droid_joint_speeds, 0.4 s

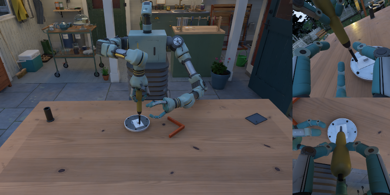R joints 104 10 -100 63 -111 113 -60, 582 -52 973, -5 -3 -100, -26 -97 4, 23, tips 0 -21 146, 18 9 145, -16 9 146. L joints 35 28 -39 90 -75 44 -171, 574 11 897, 34 -94 -1, -94 -34 1, 57, tips 0 37 147, 32 -18 147, -32 -19 147. Torso joints 300. Base. Camera 1535 -6 1545, -86 -1 -51, 0 100 -1

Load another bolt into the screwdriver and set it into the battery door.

[-0.01, -0.01, 0.00, -0.01, 0.00, 0.00, 0.00, 0.94, 0.000, 0.000, 0.000, 0.000, 0.000, 0.000, -0.002, 0.000, 0.000, 0.00, 0.00, 0.00, 0.00, 0.00, 0.00, 0.00, 0.59, 0.000, 0.000, 0.000, 0.000, 0.000, 0.000, 0.000, 0.000, 0.000, 0.000, 0.000, 0.000, 0.000]
